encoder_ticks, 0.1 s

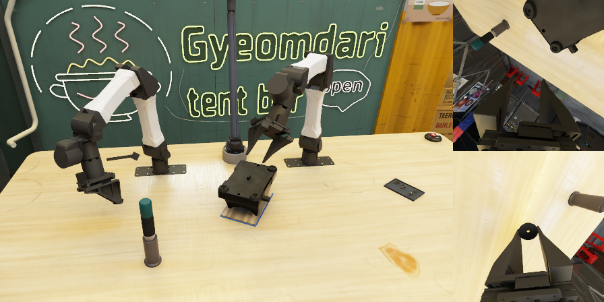R joints -34 8 106 55 71 21, 357 -413 91, 34 17 -92, 73 57 38, 33. L joints 38 4 85 44 89 41, 387 8 239, 57 -45 -69, 11 87 -48, 52. Camera 1266 -185 761, -86 10 -49, 12 99 1
1664,2134,3254,2672,2852,2291,33,2478,2096,3015,2552,3065,2514,52

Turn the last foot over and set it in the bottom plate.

1650,2083,3284,2664,2770,2386,30,2467,2028,3152,2388,3010,2584,52
